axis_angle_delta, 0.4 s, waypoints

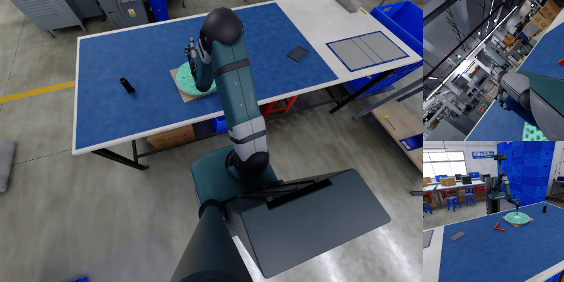R 714 74 220, 76 65 6, 65 -76 0, 0, tips 66 95 80, 22 45 78, 5 45 78. Base. Camera -8 155 733, 34 -12 -93, -33 -95 0

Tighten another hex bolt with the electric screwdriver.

position: 0.0 0.0 -0.6; rotation: 0.93 -0.33 -0.18 0.2; thumb: -0.2 0.1 0.0; index: 0.0 -0.1 -0.6; middle: 0.0 0.1 -0.6
base: 0.0 0.0 0.0
